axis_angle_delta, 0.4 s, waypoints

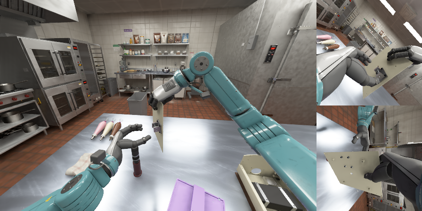R 570 -116 408, 58 9 -81, -19 98 -3, 0, tips 15 44 124, 21 57 124, 4 55 125. L 502 -41 339, 32 -95 1, -95 -32 1, 56, tips 15 -11 124, 21 -82 125, 4 -82 125. Base. Head -13 24. Camera 175 -22 595, 89 -21 -41, -23 -97 0

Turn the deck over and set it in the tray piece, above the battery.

right position: -0.1 0.0 0.2; rotation: 0.58 -0.80 0.14 0.1; thumb: -0.2 1.4 -0.6; index: -0.1 -0.9 -0.4; middle: 0.0 -0.7 -0.4
left position: 1.7 -2.1 0.1; rotation: 0.07 0.05 -1.00 5.4; gripper: 5.6; thumb: 0.0 0.0 0.0; index: 0.0 0.0 0.0; middle: 0.0 0.0 0.0
head: 0.0 0.2
